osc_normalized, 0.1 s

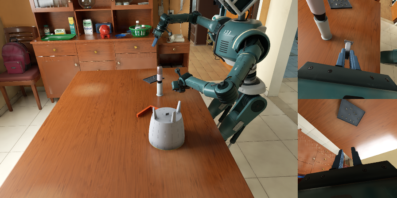R 510 -381 270, 40 -12 -91, 29 96 0, 25. L 380 20 77, 9 -74 -66, -99 -12 1, 14. Base. Camera 595 1305 716, -2 -88 -48, -100 3 -3

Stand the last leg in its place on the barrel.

[0.000, 0.000, 0.000, 0.000, 0.000, 0.000, 0.55, 0.031, 0.067, 0.035, 0.089, 0.035, 0.156, 1.00, 0.000, 0.000, 0.000]
